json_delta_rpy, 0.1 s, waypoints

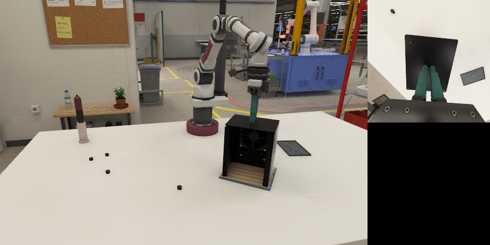R 463 46 219, 0 -1 -100, -79 61 0, 7. Camera 1206 -345 497, -92 19 -34, 20 98 -1

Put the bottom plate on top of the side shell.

{"arm": {"position": {"x": -0.7, "y": 1.0, "z": -3.5}, "rotation": {"roll": -0.1, "pitch": 0.1, "yaw": 0.2}, "grip": 0.00}}
